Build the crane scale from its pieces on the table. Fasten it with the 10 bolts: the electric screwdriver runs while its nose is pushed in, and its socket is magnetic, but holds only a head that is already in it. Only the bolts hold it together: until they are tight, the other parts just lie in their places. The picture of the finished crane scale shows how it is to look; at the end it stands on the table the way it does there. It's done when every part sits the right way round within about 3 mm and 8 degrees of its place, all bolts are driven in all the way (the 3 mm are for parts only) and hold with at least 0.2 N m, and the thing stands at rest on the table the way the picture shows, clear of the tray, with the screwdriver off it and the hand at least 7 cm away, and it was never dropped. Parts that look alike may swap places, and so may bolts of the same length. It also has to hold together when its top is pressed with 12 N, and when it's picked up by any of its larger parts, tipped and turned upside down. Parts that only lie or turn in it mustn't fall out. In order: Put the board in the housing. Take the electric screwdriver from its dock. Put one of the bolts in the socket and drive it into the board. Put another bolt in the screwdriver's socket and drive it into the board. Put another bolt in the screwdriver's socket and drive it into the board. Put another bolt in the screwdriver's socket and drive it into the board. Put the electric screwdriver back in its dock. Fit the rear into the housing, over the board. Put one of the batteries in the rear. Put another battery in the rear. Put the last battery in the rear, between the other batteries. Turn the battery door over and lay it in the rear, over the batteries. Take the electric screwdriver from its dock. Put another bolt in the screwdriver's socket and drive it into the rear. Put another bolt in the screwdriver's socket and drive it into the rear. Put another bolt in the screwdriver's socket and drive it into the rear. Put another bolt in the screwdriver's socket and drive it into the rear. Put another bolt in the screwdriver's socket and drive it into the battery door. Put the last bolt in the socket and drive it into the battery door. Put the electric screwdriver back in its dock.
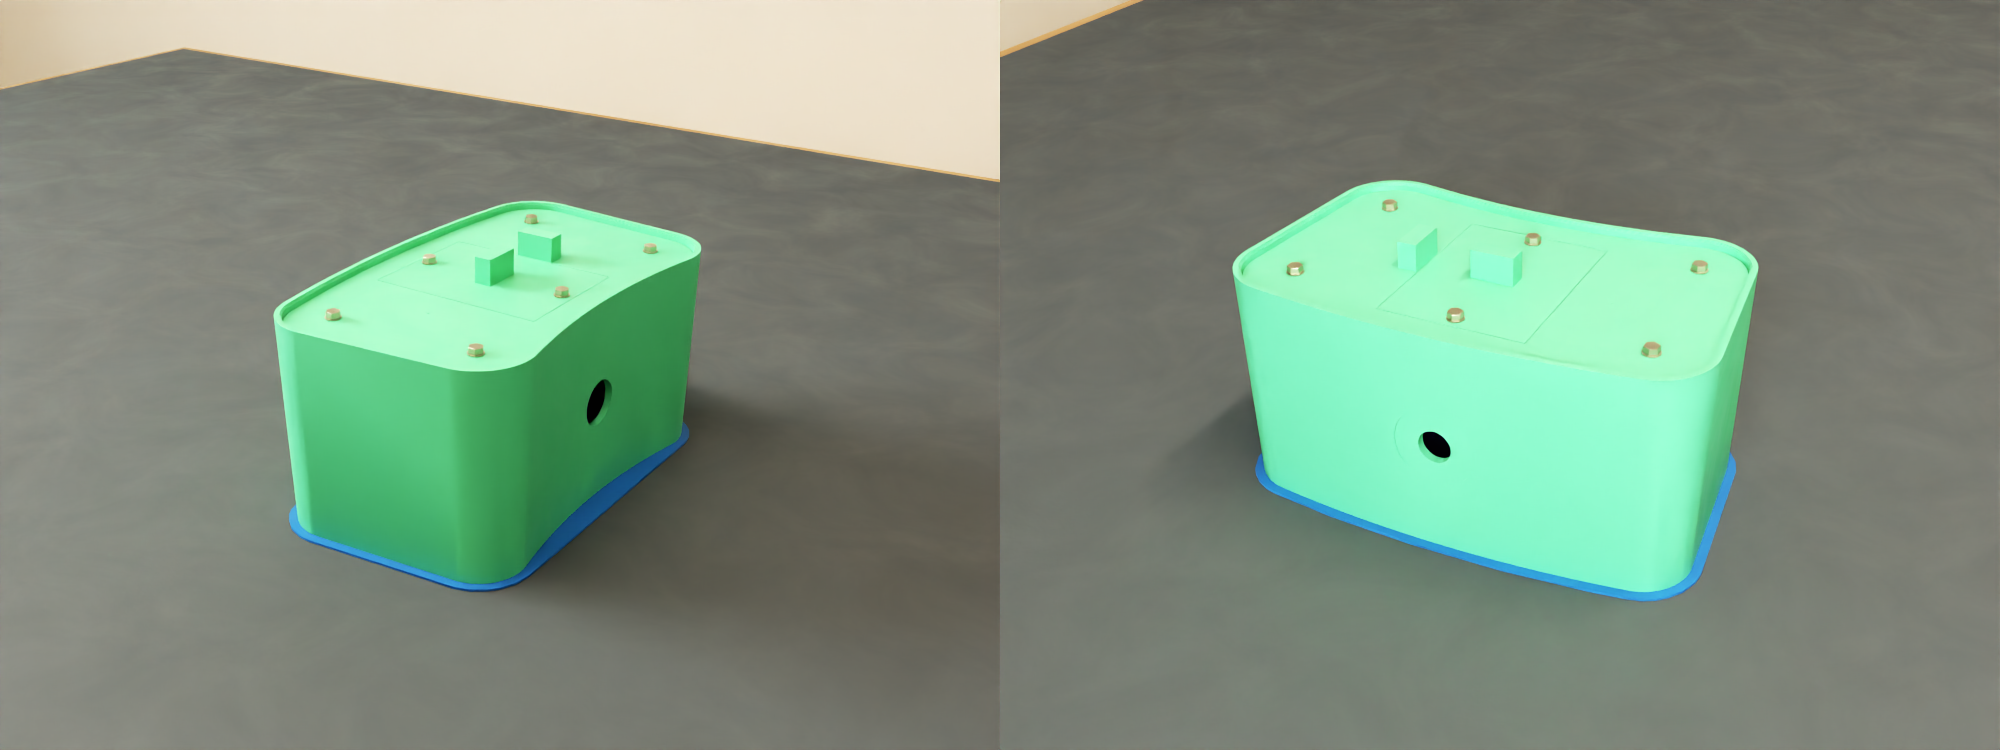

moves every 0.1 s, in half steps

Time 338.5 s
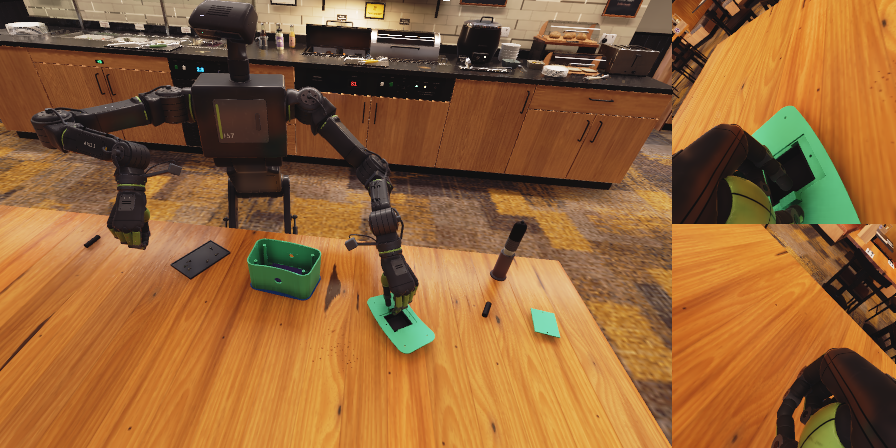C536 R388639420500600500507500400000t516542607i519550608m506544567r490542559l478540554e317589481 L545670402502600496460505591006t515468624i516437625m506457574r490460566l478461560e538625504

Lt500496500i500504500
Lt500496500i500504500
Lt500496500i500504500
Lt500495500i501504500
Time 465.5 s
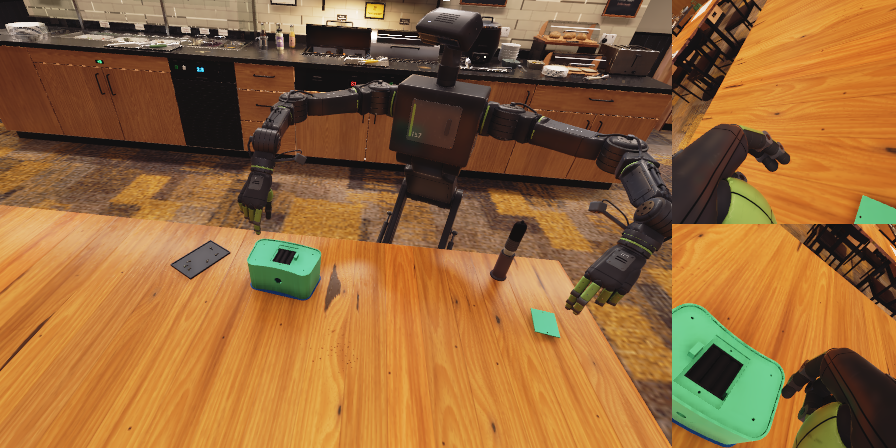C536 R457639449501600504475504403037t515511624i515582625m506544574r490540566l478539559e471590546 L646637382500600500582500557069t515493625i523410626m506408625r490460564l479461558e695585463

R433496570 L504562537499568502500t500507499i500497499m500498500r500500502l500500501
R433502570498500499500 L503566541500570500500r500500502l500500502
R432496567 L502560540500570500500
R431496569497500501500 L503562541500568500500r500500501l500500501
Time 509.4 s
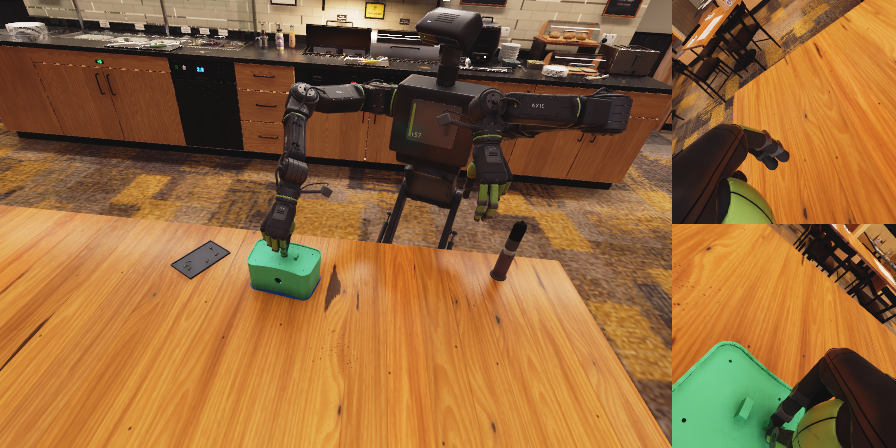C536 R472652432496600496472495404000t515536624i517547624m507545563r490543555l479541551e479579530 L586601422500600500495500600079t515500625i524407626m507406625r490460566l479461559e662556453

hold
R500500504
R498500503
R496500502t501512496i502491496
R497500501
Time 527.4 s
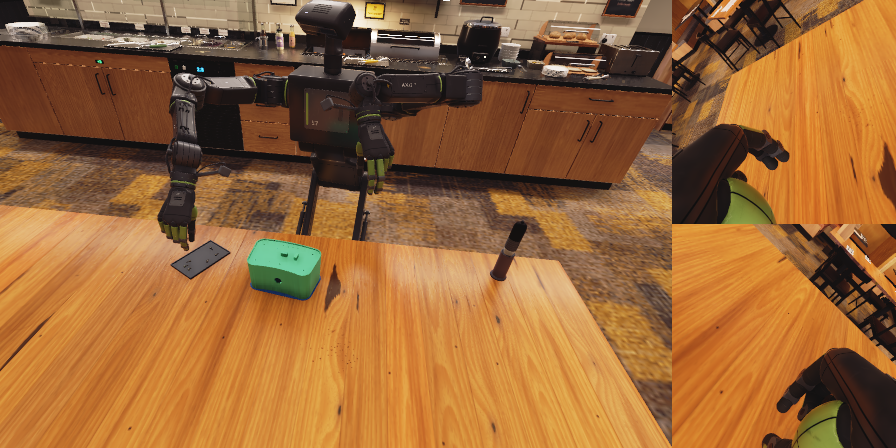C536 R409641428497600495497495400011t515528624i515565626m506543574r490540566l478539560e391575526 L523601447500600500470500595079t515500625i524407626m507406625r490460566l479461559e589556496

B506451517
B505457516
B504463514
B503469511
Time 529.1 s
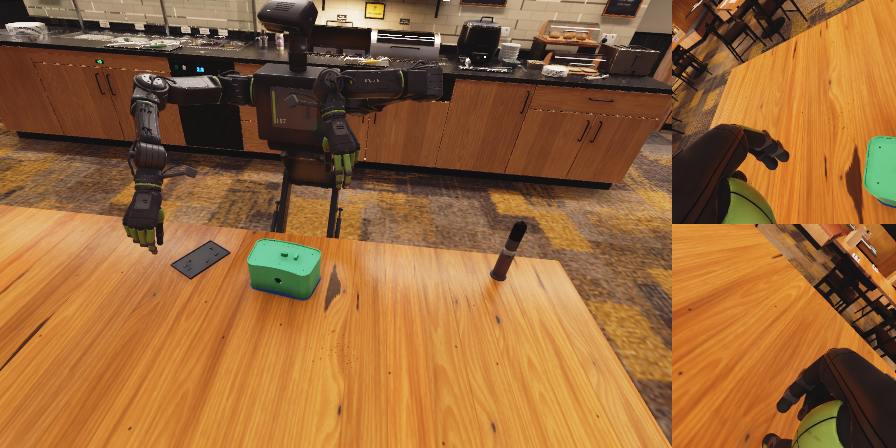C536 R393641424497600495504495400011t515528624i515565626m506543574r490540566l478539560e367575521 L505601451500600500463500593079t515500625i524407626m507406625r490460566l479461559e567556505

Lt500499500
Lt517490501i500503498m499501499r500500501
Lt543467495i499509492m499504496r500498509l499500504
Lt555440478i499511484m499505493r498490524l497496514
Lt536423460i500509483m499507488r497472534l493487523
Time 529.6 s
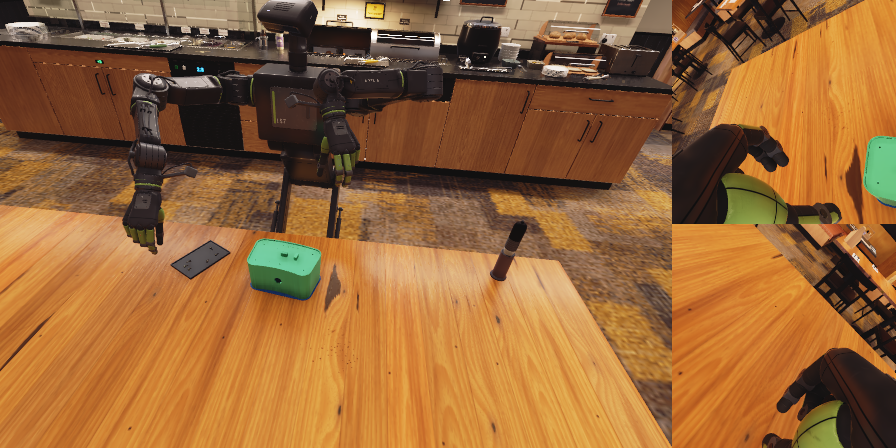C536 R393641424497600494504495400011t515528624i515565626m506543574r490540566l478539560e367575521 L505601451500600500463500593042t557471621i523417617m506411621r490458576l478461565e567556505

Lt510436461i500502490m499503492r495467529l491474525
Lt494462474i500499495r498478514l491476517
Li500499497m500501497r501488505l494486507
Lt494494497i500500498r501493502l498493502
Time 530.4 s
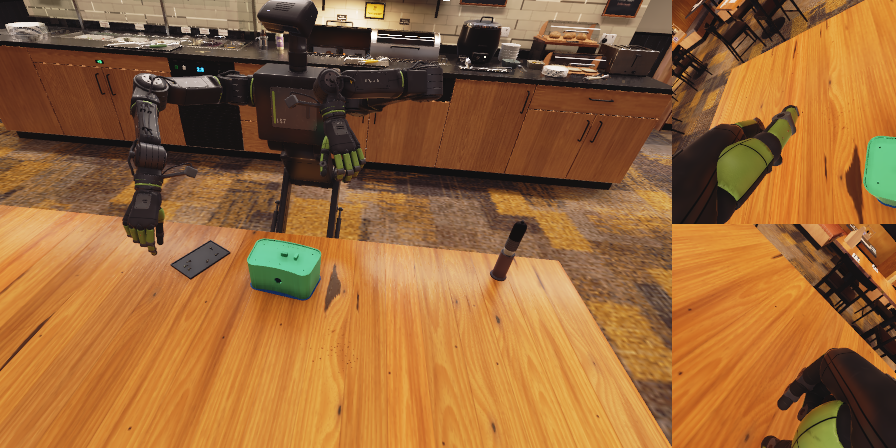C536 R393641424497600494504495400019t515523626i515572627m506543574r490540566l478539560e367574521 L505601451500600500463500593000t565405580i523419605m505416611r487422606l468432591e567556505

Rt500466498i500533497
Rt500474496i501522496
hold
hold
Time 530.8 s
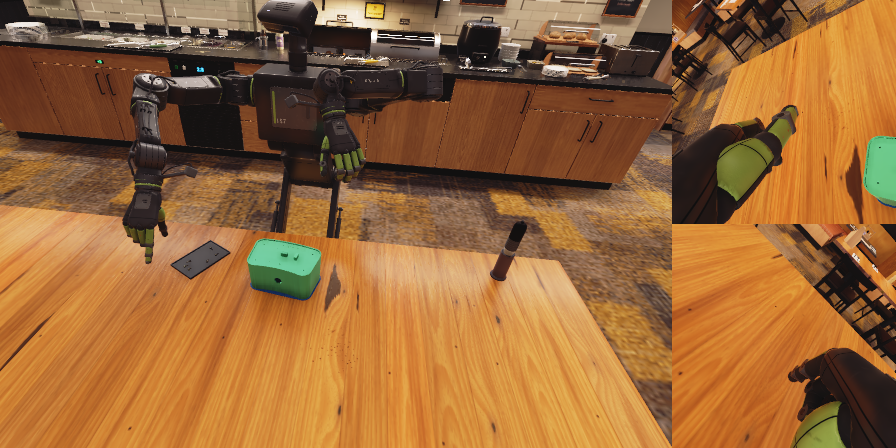C536 R393641424497600494504495400068t515491624i515605624m506543574r490540566l478539560e367575521 L505601451500600500463500593000t564405580i523419605m505416611r487422606l468432591e567556505

hold
hold
hold
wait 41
Le500522488
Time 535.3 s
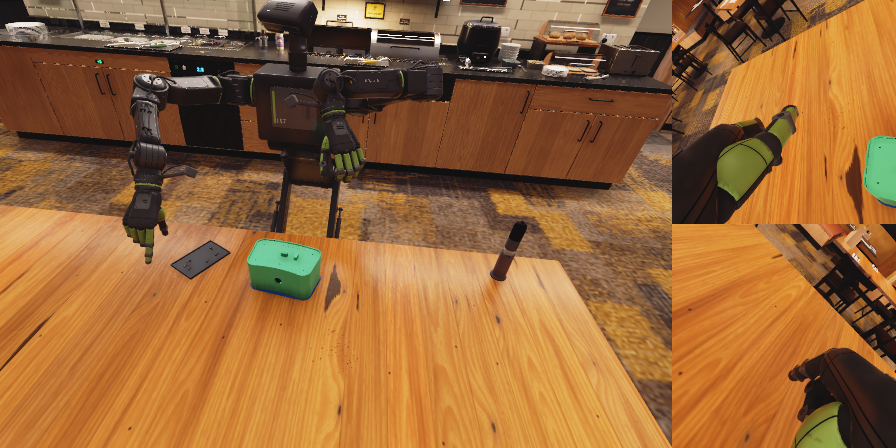C536 R393641424497600494504495400072t515487623i515606624m506543574r490540566l478539560e367575521 L505601451500600500463500593000t564405580i523419605m505416611r487422606l468432591e567556505

Le501542482
Le500548481
Le498548480
Le495546481
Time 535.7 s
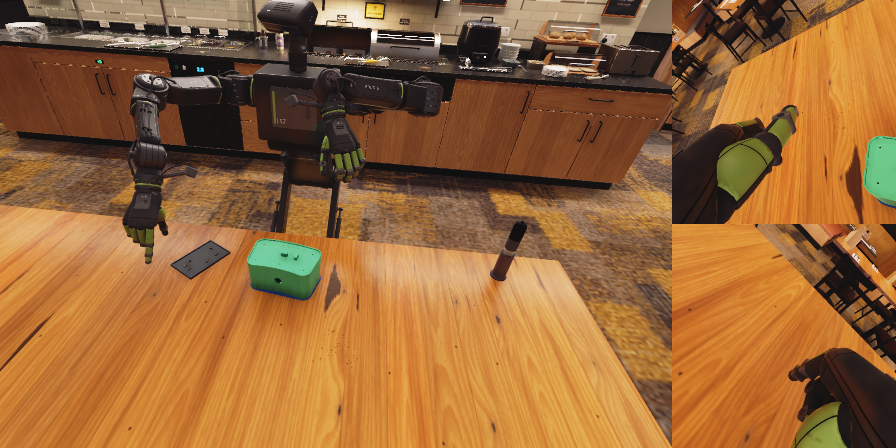C536 R393641424497600494504495400072t515487623i515606624m506543574r490540566l478539560e367575521 L505601451500600500463500593000t564405580i523419605m505416611r487422606l468432591e567565501

Le494546483
Le492540486
hold
hold
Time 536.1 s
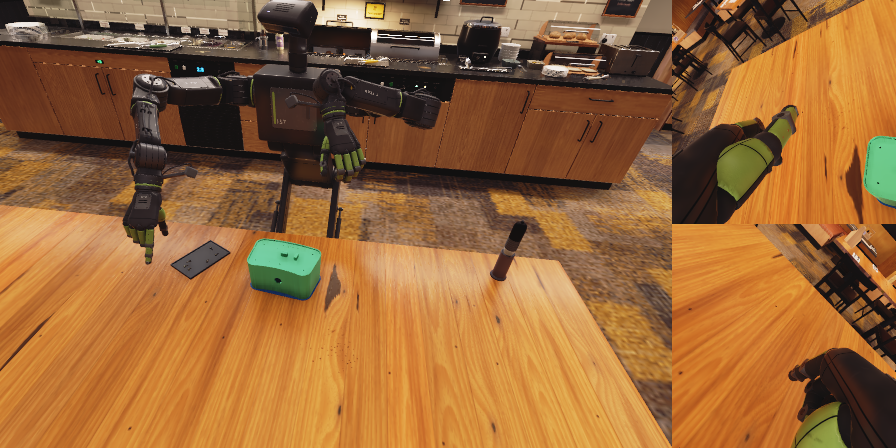C536 R393641424497600495504495400072t515487623i515606624m506543574r490540566l478539560e367575521 L505602451500600500463500593000t564405580i523419605m505416611r487422606l468432591e567573498

hold
hold
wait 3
R503502506500506500500t500515502i500490502 L514498504496498502500
R509510517502520497500t500517500i500489502 L543502509492496509500e551500532
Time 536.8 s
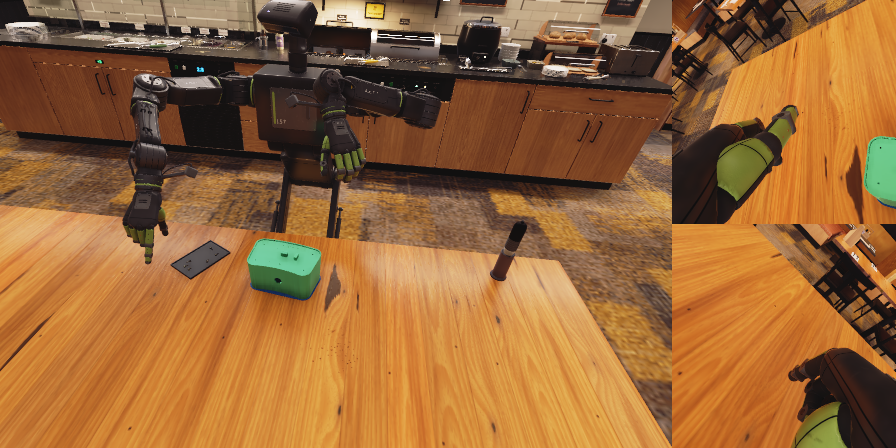C536 R393642425497600495502495400068t515490623i515603624m506543574r490540566l478539560e367575521 L506601451499600499462501593000t564405580i523419605m505416611r487422606l468432591e568573499

R515514525501532494500t500516497i500487501 L573506513485492517500
R517514526500534496500t500510491i500489493 L598508516480490523500
R516518528500534496500t501512484i500489489 L609512516479490524500
R514516527500536496500t501510486i501488483 L609512516479490524500
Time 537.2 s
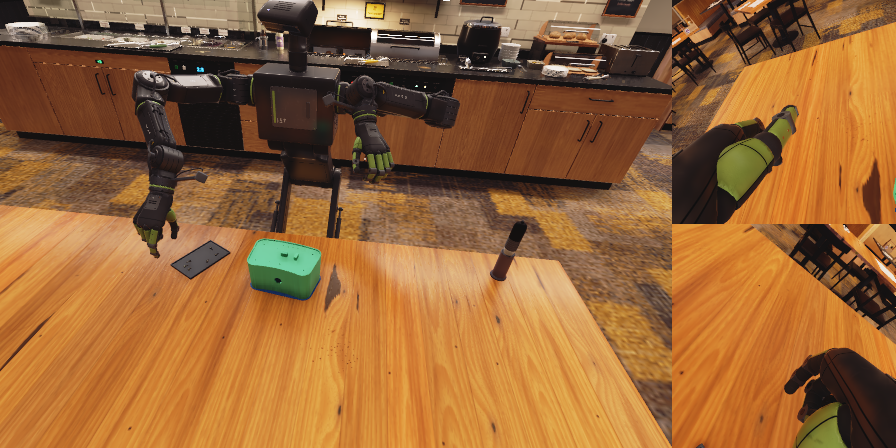C536 R396646430500600496477496403038t515510616i515585620m506543574r490540566l478539560e368572521 L525604453484598485456507589000t564405580i523419605m505416611r487422606l468432591e588579516

R513516526500536496500t501512491i501490488 L606512517479488524500
R511518525499534495500t501510496i501490493e512500491 L606512514479488524500
R511518525499534495500t501512499i501490498 L605512515479488524500
R513516526500534493500i501488500 L605510518479488524500
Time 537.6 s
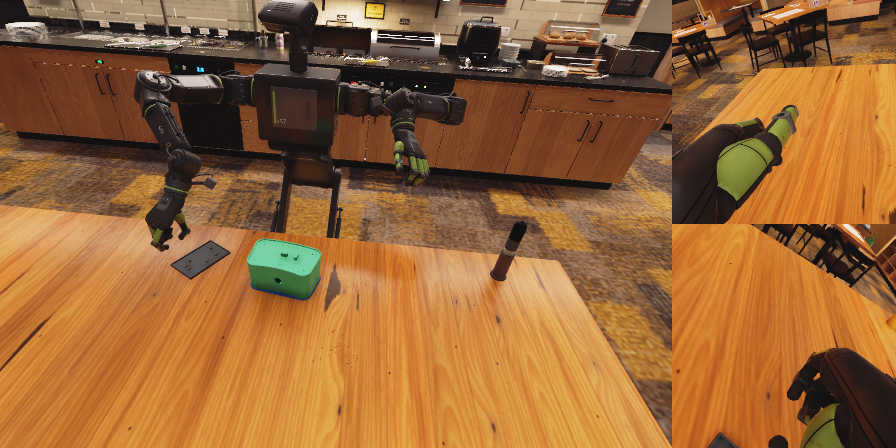C536 R399650435503600495452497412018t517524606i517572608m506543574r490540566l478539560e370573520 L548607455468589468446512584000t564405580i523419605m505416611r487422606l468432591e603586545

R514518527500534493500i502488500 L603508519479490524500
R513520526499534495500t501503500i501495500 L602508516479490524500
R514520524499534495500t501504500i501496500e518506485 L603508514477488523500e498506601
R515518525499534495500t500500499i500498499 L603510514477488523500
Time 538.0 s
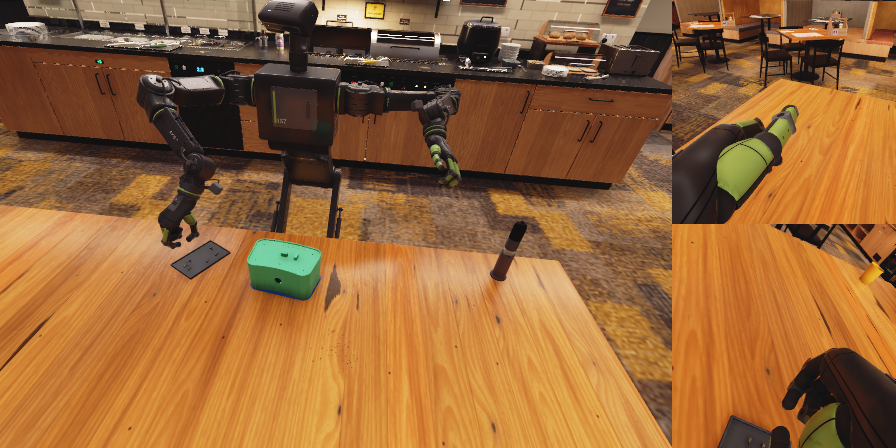C536 R402654441506600492431499428007t518531607i518562608m506543574r490540566l478539560e373574517 L571609458456575451437514577000t564405580i523419605m505416611r487422606l468432591e606586571

R514518527499534495500t500503497i501490496m500500498r500500498l501500498 L602512516478488526500
R513520526499534495500t501511493i503484491m500500497r500500497l501500497 L601516518478488526500
R511518525499534495500t502516492i504483490m500500497r500500497 L596514518479488524500e491504543
R509516524500532496500t500498503i499507504m500500502r500500502l500500501 L590510514481490521500e494508526
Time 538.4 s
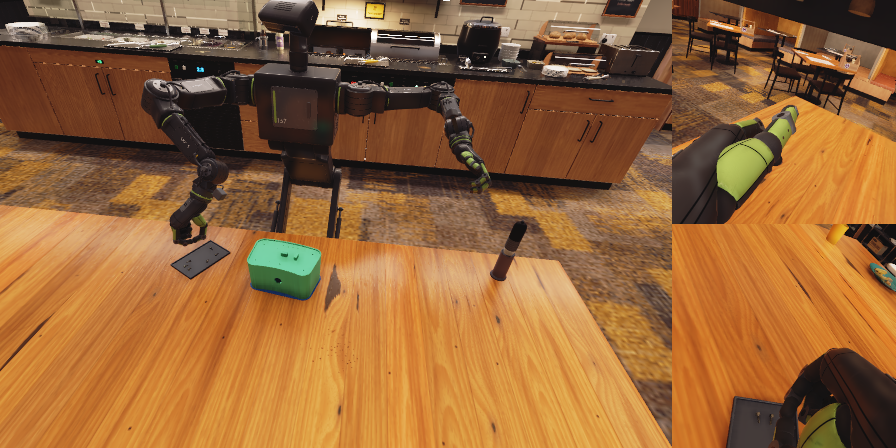C536 R406659446508599489414501449000t518538602i520550602m506543571r490540563l479539557e376577514 L593612460448557436428513569000t564405580i523419605m505416611r487422606l468432591e603587585

R509516524500530496500t499496504m500500502r500500502 L584508510482490519500e495522516
R508516521498528496500t499496504m500500502 L586510511482490519500e493556512
R509516519498526496500m500500501r500500501l500500501 L582514514482490519500
R510514518498526496500 L578518514483490518500
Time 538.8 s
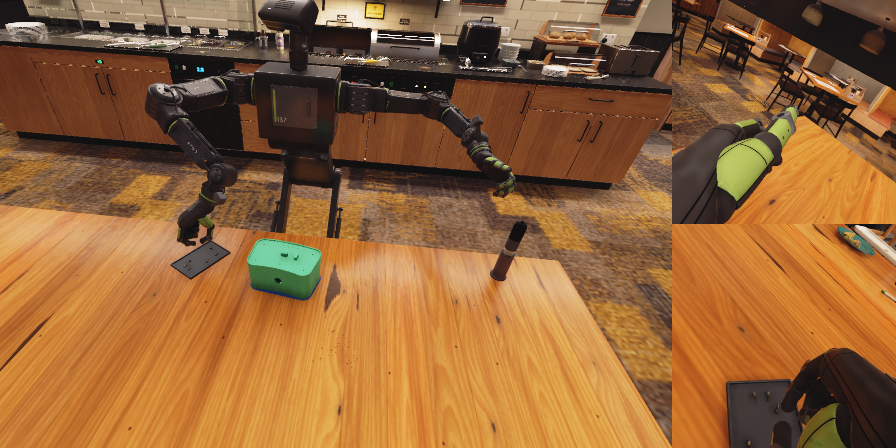C536 R408662450508599486405503468002t517534606i519559608m506543574r490540565l479539559e379580512 L613614462446539425422510561000t564405580i523419605m505416611r487422606l468432591e602598587

R511522521498528496500 L577526511483492518500e485594486
R510526518497528498500e521520489 L579530512483492518500
R508538514497524498500 L582540514483490518500
R503542506497518498500 L583548512482490519500
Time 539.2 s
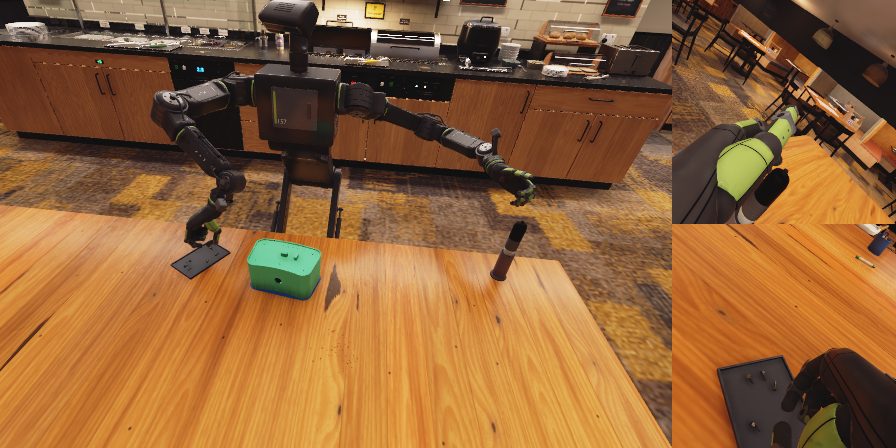C536 R410669454507598482401505488002t517534606i519560608m506543574r490540566l479539560e383585510 L631621464447521417417507555000t564405580i523419605m505416611r487422606l468432591e597619582

R500532504 L583556509481490521500
R499510502500502500500 L577552504481490521500
L548536486486492515500
L516520472493494508500
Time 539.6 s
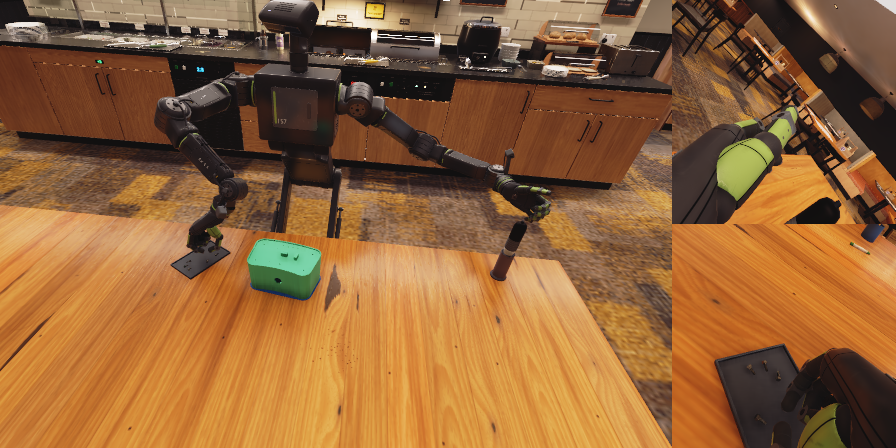C536 R411673454506598481400505492002t517534606i519560608m506543574r490540566l479539560e384588509 L647632464451502413413501549000t564405580i523419605m505416611r487422606l468432591e593631568

L501506479498496503500
hold
hold
L501496503500500500500
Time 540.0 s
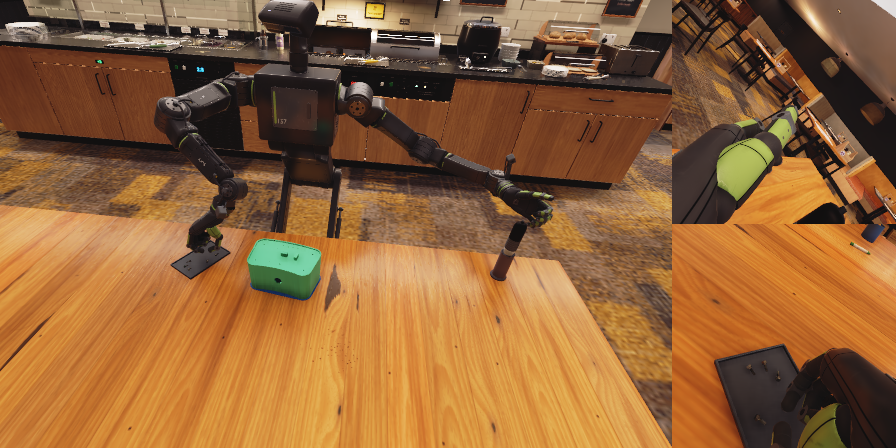C536 R411673454506598481400505492002t517534606i519560608m506543574r490540566l479539560e384588509 L647633461452500412412500548000t564405580i523419605m505416611r487422606l468432591e592632565

hold
hold
hold
hold
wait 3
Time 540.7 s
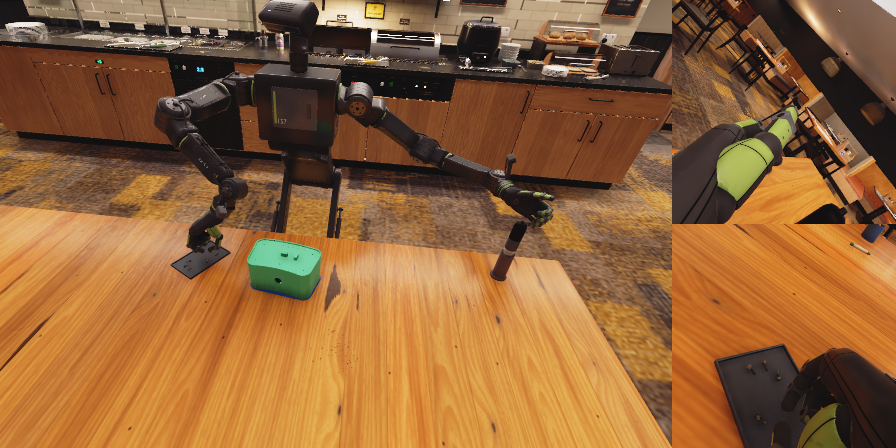C536 R411673454506598481400505492002t517534606i519560608m506543574r490540566l479539560e384588509 L647633461452500412412499548000t564405580i523419605m505416611r487422606l468432591e592632564

L497496501498500499500
L494494483494500494500
L490492462491500488500e509482466
L489492459491500488500e520462475
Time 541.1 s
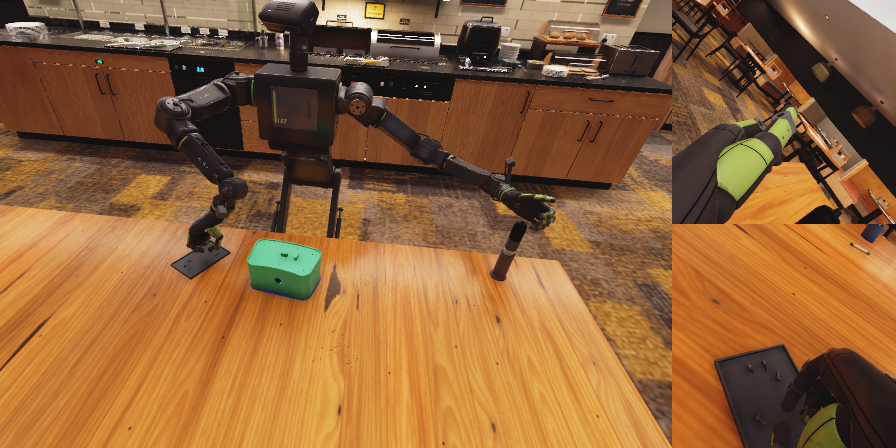C536 R411673454506598482400505492002t517534606i519560608m506543574r490540566l479539560e384588509 L646632455452499412413507548000t564405580i523419605m505416611r487422606l468432591e593631560

L498494480495498492500
L499496497
hold
hold
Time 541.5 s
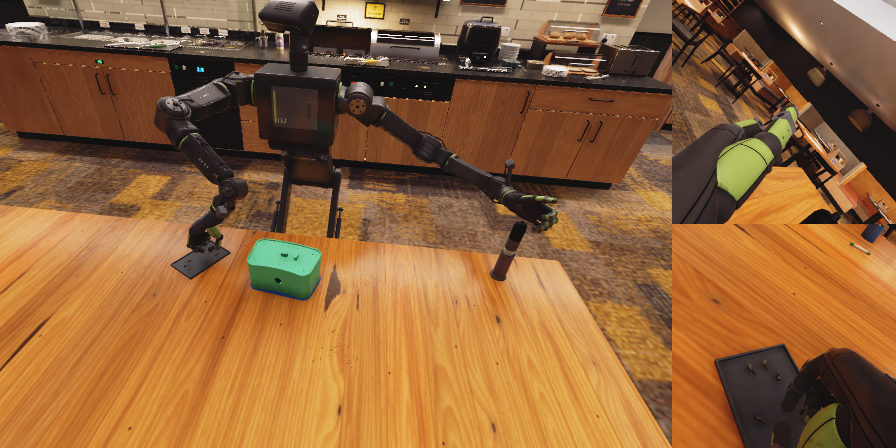C536 R411673454506598481400505492002t517534606i519560608m506543574r490540566l479539560e384588509 L646632453452499412412509547000t564405580i523419605m505416611r487422606l468432591e594628559

hold
hold
L489496498
L480496491499500497500
L483496493
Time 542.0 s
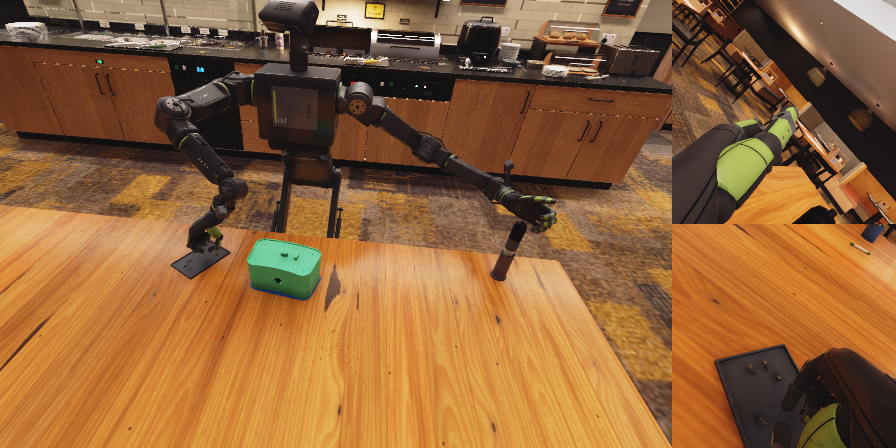C536 R411673454506598481400505492002t517534606i519560608m506543574r490540566l479539560e384588509 L644632452452499412412510547000t564405580i523419605m505416611r487422606l468432591e594629559

hold
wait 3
L498496503
hold
Li500510495m500511495r501510495l501508496
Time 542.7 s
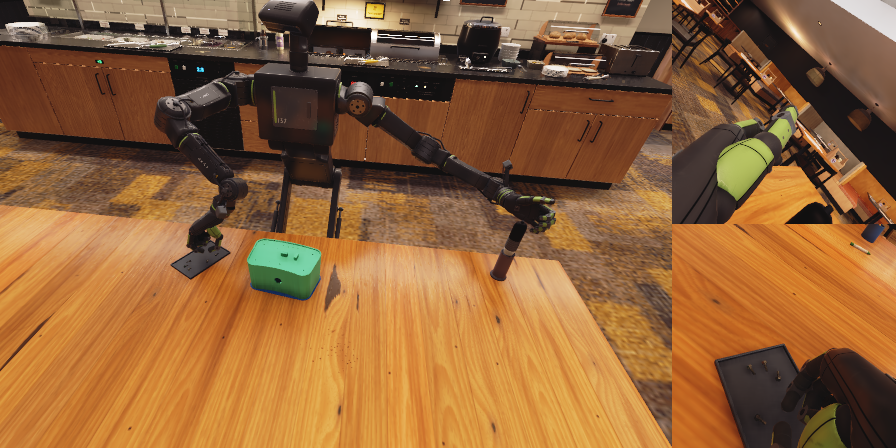C536 R411673454506598482400505492002t517534606i519560608m506543574r490540566l479539560e384588509 L644632451452499412413510547000t564405580i523420605m505416611r487422606l468432591e593629559

L494496499i500513493m500515492r501513492l502511493
Li500513493m500514492r501513492l502510493
L496496500i499511491m500512491r500511491l501508492
Li499509491m500511490r500510490l501507491
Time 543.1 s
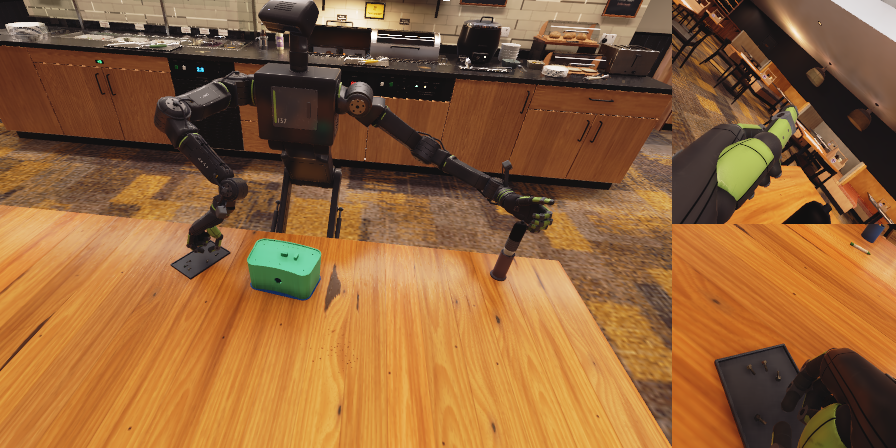C536 R411673454506598482400505492002t517534606i519560608m506543574r490540566l479539560e384588509 L643632451452499412413510547000t564405580i522436594m505434599r488439594l470445581e593629559

Li500508490m500509489r500509490l501506491
Li500507490m500507489r500507489l500505491
Li500506490m500506489r500506489l500504491
L488494497498500499500i500506490m500507488r500506489l500504491
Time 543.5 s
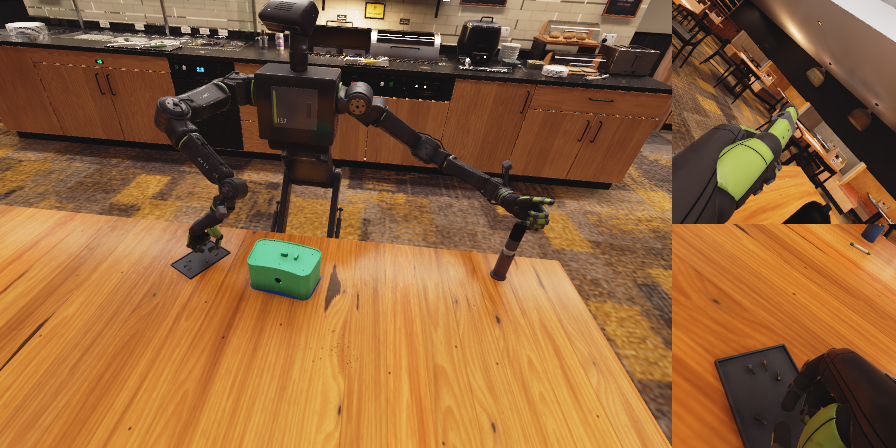C536 R411673454506598482400505492002t517534606i519560608m506543574r490540566l479539560e384588509 L643632451452499412413510547000t564405580i522445581m505444585r488449580l471451569e593629559

L484494495i500506489m500507488r500506488l500504491
Li500504493m500504492r500504493l500503495
Li501500500m500499500r501500500l500500501
Lt498499500i500499500m500499500r500499500l501500500
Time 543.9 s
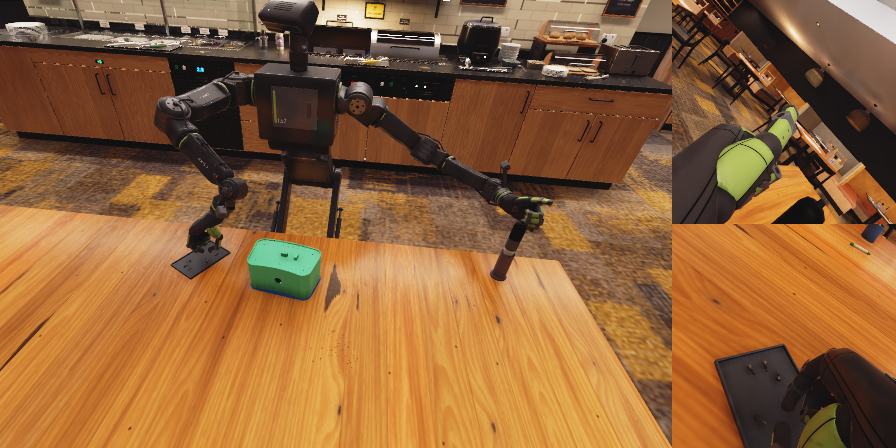C536 R411673454506598482400505492002t517534606i519560608m506543574r490540566l479539560e384588509 L641632450452499412413511547000t564405580i523449574m505448577r488453573l471454564e593630559

Lt496498499i500500499m500500499r500500499
Lt494497499i500500499m500500499r500500499l500500499
Lt494497499i500500499m500500499r500500499
Lt495498499i500500499m500500499
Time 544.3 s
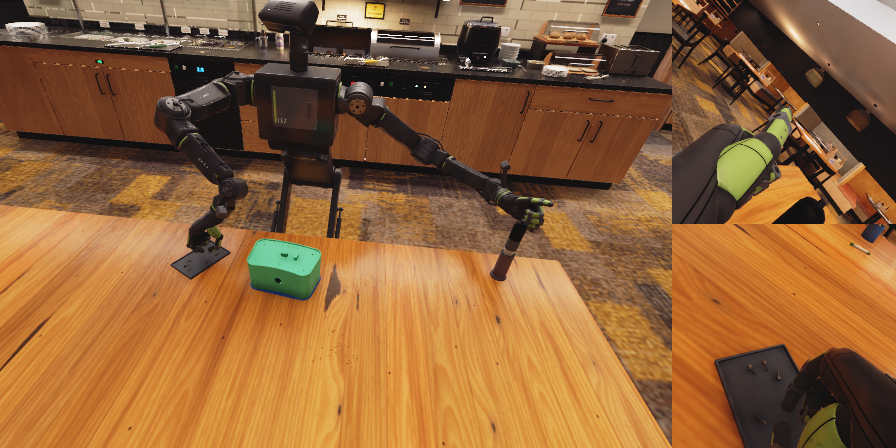C536 R411673454506598482400505492002t517534606i519560608m506543574r490540566l479539560e384588509 L641632450452499412413511547000t559402579i523449573m505448576r488452572l471454563e593630559

Lt496498499m500501498r500500498l500500499
Li500500498m500500498
Lt498499500
Lm500500499r500500499
Lt499500500i500500499m500500499
hold
Li500500499m500500499r500500499
Lm500500499
Li500500499
Lt509504502i500502499m500503499r500502499l500501497
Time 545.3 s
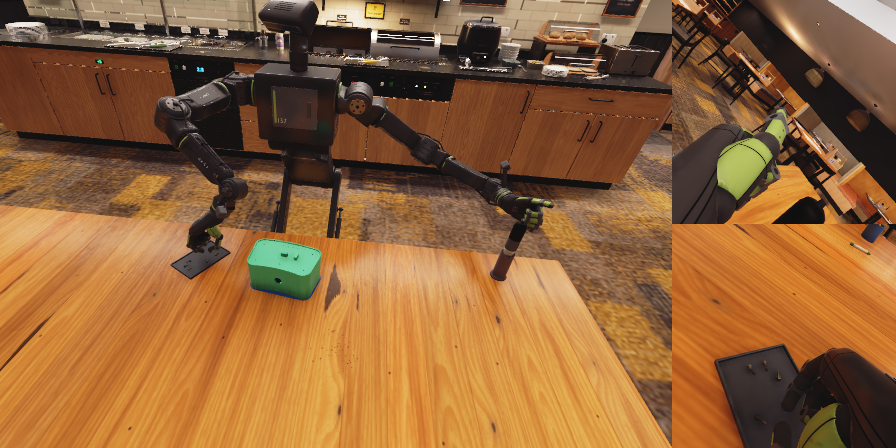C536 R411673454506598482400505492002t517534606i519560608m506543574r490540566l479539560e384588509 L641632450452499412413511547000t554400578i523449570m505449572r488452568l471454562e593630559

hold
Lt508504501
Lt504502500
Lt502501500
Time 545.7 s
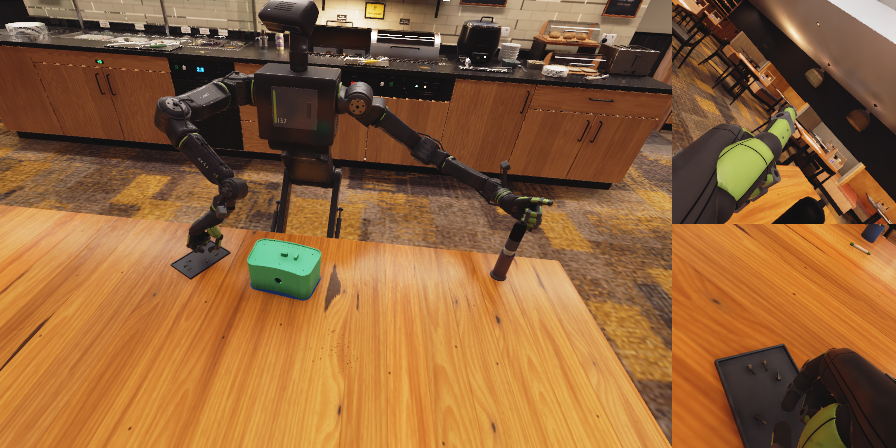C536 R411673454506598482400505492002t517534606i519560608m506543574r490540566l479539560e384588509 L641632450452499412413511547000t563404580i523451569m505451571r488454567l471455559e593630559

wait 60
Li500501499m500501498r500501498l500501499
L505498512503500502500i500500501m500500501r500500501l500500501
L515498525507500509500t499499500i500500501m500500501r500500501l500500501
L528498542507500511500i500499505m500499506r500499506l500499505e510486522
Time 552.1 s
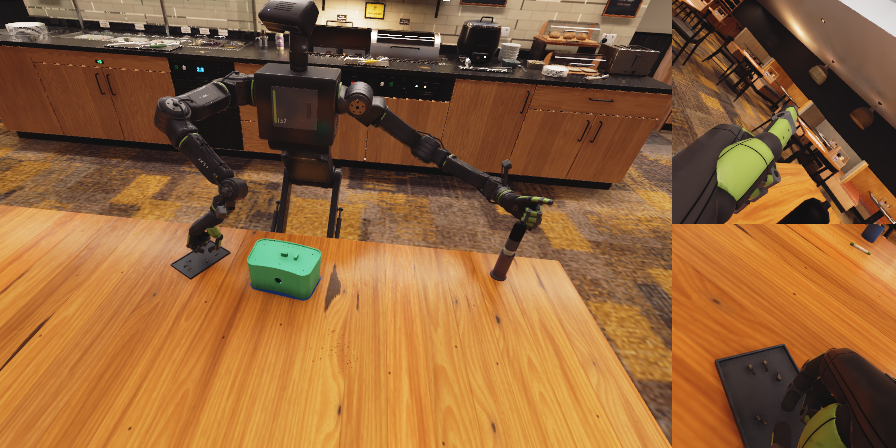C536 R411673454506598482400505492002t517534606i519560608m506543574r490540566l479539560e384588509 L642632451452500412412508547000t564405580i523451569m505452571r488455567l471456559e594628561

L539500556508500510500i499493518m500490523r500491522l500497515e506492517
L539504556505500508500t501500500i500479530m500474535r499474534l498485527
L532502544i500474528m500467531r499473529l497481524e500500500
L519500527i500476517
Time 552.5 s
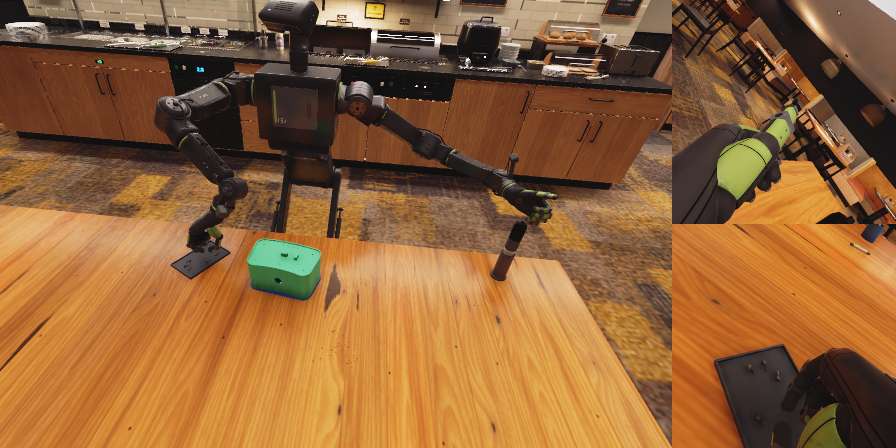C536 R411673454506598481400505492002t517534606i519560608m506543574r490540566l479539560e384588509 L652633463452500412412500548000t565404580i522434599m505430606r488434601l470444586e595627564

L506498510i501486506m500486505r499488505l499491505
Li501493502l499493502
Lr500495501
Ll500497501
